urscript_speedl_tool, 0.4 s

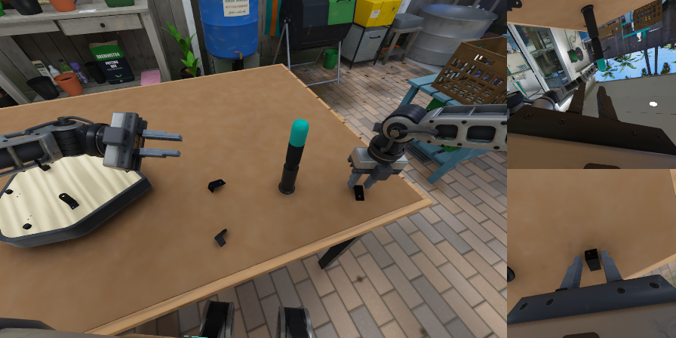R 297 447 322, 0 100 3, 100 0 -3, 35. L -163 278 297, 100 6 -3, 6 -50 86, 23. Base. Head 4 50. Camera 475, 0 77 64, 100 0 0

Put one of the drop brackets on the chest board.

speedl(in_tool([-0.001, -0.001, 0.018, 0.00, -0.01, -0.02]), a=5) # right
rq_move(173) # right
speedl(in_tool([0.000, 0.000, 0.000, 0.00, 0.00, 0.00]), a=5) # left
rq_move(203) # left
set_base([0.000, 0.000, 0.000])
set_head([0.00, 0.00])
